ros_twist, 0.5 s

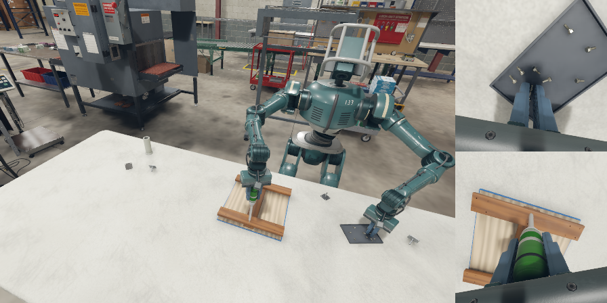R 633 -246 954, 1 1 -100, 50 -86 0, 31. L 469 267 777, 0 0 -100, -57 -82 0, 7. Base. Camera 1264 -148 1595, -78 -27 -56, -35 94 4

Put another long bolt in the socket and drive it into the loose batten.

right_twist: {linear: {x: 0.000, y: 0.000, z: -0.002}, angular: {x: 0.00, y: 0.00, z: 0.00}}
right_gripper: {position: 0.000}
left_twist: {linear: {x: 0.000, y: 0.000, z: -0.005}, angular: {x: 0.00, y: 0.00, z: 0.00}}
left_gripper: {position: 0.000}
cmd_vel: {linear: {x: 0.000, y: 0.000}, angular: {z: 0.000}}
